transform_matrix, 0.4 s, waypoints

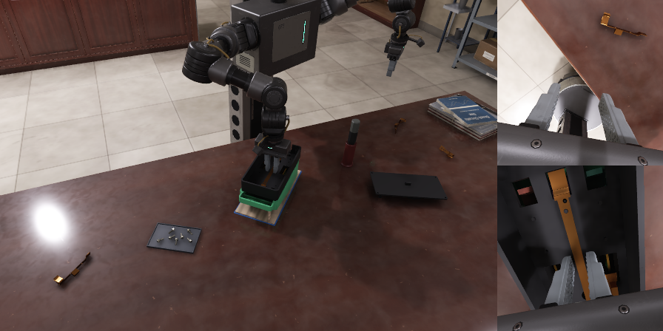R 484 -438 97, -1 2 -100, -90 -43 0, 17. L 449 300 211, 0 0 -100, 34 -94 0, 50. Base. Camera 1165 -1140 922, -58 51 -64, 66 75 0
right matrix: 0.430 -0.903 -0.010 0.484 -0.902 -0.430 0.022 -0.438 -0.024 -0.001 -1.000 0.097; gripper: 0.017
left matrix: 0.939 0.344 -0.003 0.449 0.344 -0.939 -0.002 0.300 -0.003 0.001 -1.000 0.211; gripper: 0.050
base: 0.000 0.000 0.000

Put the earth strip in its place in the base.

right matrix: 0.438 -0.899 -0.018 0.484 -0.898 -0.438 0.029 -0.438 -0.034 0.003 -0.999 0.097; gripper: 0.000
left matrix: 0.941 0.338 -0.005 0.450 0.338 -0.941 0.000 0.299 -0.005 -0.001 -1.000 0.211
